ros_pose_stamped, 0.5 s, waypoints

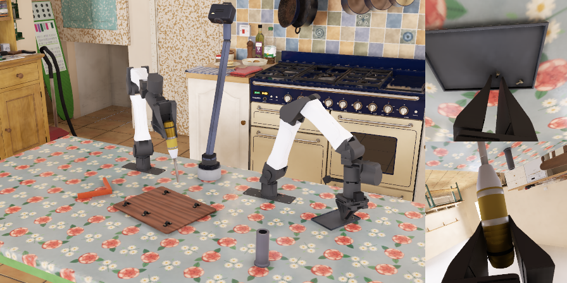R 330 35 1041, 53 77 -35, -80 59 8, 36. L 131 613 777, 8 8 -99, -74 67 0, 14. Camera 1764 1012 1600, -83 -47 -32, -49 87 -1
right_pose: {position: {x: 0.3300, y: 0.0353, z: 1.0414}, orientation: {x: -0.348, y: 0.743, z: 0.287, w: 0.494}}
right_gripper: {position: 0.0362}
left_pose: {position: {x: 0.1308, y: 0.6132, z: 0.7774}, orientation: {x: -0.403, y: 0.913, z: 0.023, w: 0.052}}
left_gripper: {position: 0.0141}

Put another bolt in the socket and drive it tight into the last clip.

right_pose: {position: {x: 0.3300, y: 0.0353, z: 1.0415}, orientation: {x: -0.348, y: 0.743, z: 0.287, w: 0.494}}
right_gripper: {position: 0.0256}
left_pose: {position: {x: 0.1306, y: 0.6129, z: 0.7757}, orientation: {x: -0.403, y: 0.913, z: 0.021, w: 0.050}}
